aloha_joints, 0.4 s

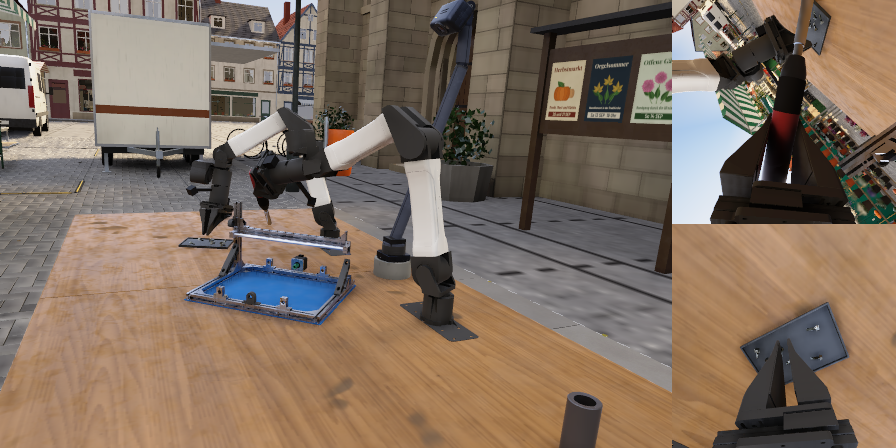R joints -24 17 105 51 78 105, 432 -383 48, 19 15 -97, 77 -63 5, 10. L joints 60 11 108 -16 94 42, 320 -181 206, 55 -80 -23, 53 55 -64, 31. Camera 655 1112 408, -39 -90 -21, -92 39 5
[1.044, 0.200, 1.887, -0.278, 1.644, 0.733, 0.41, -0.425, 0.298, 1.837, 0.897, 1.354, 1.836, 0.14]

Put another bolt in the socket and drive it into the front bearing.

[1.044, 0.200, 1.887, -0.278, 1.644, 0.733, 0.28, -0.467, 0.260, 1.884, 0.942, 1.406, 1.891, 0.14]
